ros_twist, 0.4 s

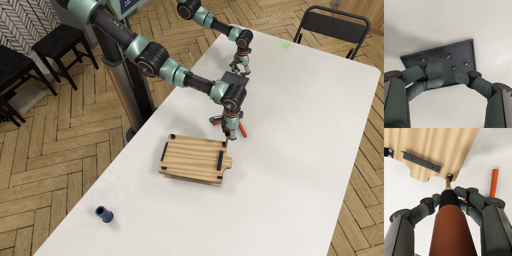R 627 -181 198, -2 2 -100, -71 71 3, 19, tips 0 -18 145, 12 17 146, -12 18 146. L 469 297 50, 0 0 -100, 97 -23 0, 11, tips 0 14 130, 12 -13 131, -12 -14 130. Base. Camera 828 -720 1088, -32 45 -83, 86 52 -5

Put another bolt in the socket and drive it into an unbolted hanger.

right_twist: {linear: {x: 0.002, y: 0.001, z: 0.003}, angular: {x: 0.00, y: 0.00, z: 0.00}}
right_gripper: {position: 0.004}
right_thumb: {thumb_x: 0.000, thumb_y: 0.000, thumb_z: 0.000}
right_index: {index_x: 0.000, index_y: -0.003, index_z: -0.002}
right_middle: {middle_x: 0.000, middle_y: 0.000, middle_z: 0.000}
left_twist: {linear: {x: 0.000, y: 0.000, z: 0.000}, angular: {x: 0.00, y: 0.00, z: 0.00}}
left_gripper: {position: 0.011}
left_thumb: {thumb_x: 0.000, thumb_y: 0.000, thumb_z: 0.000}
left_index: {index_x: 0.000, index_y: 0.000, index_z: 0.000}
left_middle: {middle_x: 0.000, middle_y: 0.000, middle_z: 0.000}
cmd_vel: {linear: {x: 0.000, y: 0.000}, angular: {z: 0.000}}
